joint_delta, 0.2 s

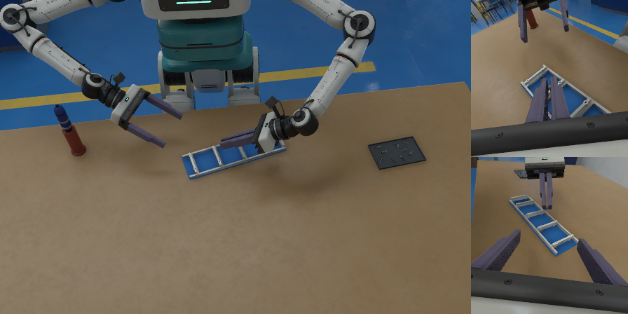R joints 62 73 -98 124 -42 10 -80, 391 -93 853, 33 84 -42, 93 -36 0, 109. L joints 77 49 -106 87 -25 52 -112, 439 74 834, -15 -87 -48, -95 26 -16, 6. Torso joints 318. Base. Camera 1350 150 1920, -62 -3 -78, 1 100 -5

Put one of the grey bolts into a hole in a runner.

R484496511494507501487500 L450440525462562489495494 T504 B500500500
